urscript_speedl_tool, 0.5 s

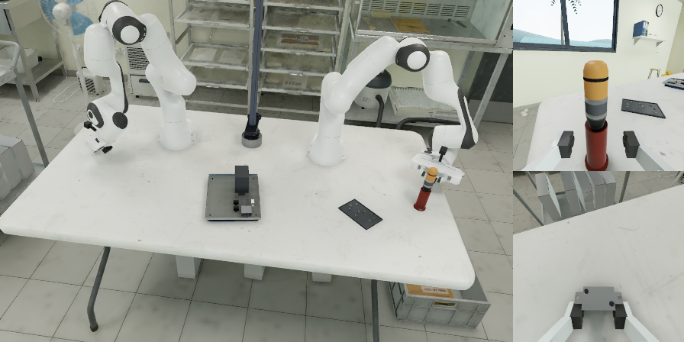R -700 1046 1541, -60 72 34, 49 0 87, 32. L 733 955 1266, -58 -5 -81, -81 0 58, 54. Camera 1075, 2 60 80, 100 -4 0

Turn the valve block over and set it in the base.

speedl(in_tool([0.020, 0.000, -0.014, -0.14, -0.77, 0.21]), a=5) # right
rq_move(167) # right
speedl(in_tool([0.000, 0.000, 0.001, 0.00, 0.00, 0.00]), a=5) # left
rq_move(84) # left
